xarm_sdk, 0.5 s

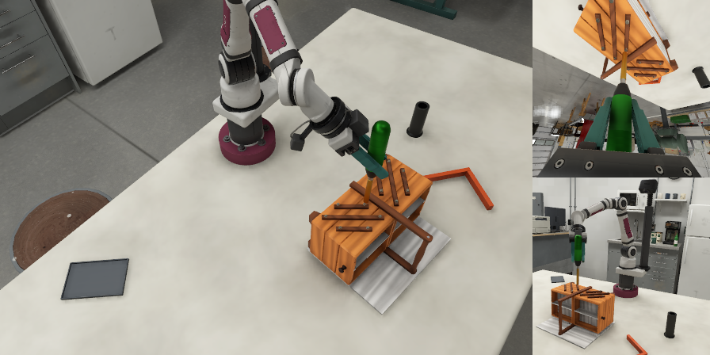R 453 -84 302, 55 37 -75, -56 83 -1, 33. Camera 645 -603 921, -44 45 -78, 77 64 -6
arm.set_servo_cartesian([453.3, -84.0, 302.4, -179.6, 41.6, -145.9])
arm.set_gripper_position(345)

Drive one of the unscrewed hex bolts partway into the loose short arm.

arm.set_servo_cartesian([451.8, -83.3, 296.8, -179.9, 41.6, -146.1])
arm.set_gripper_position(0)
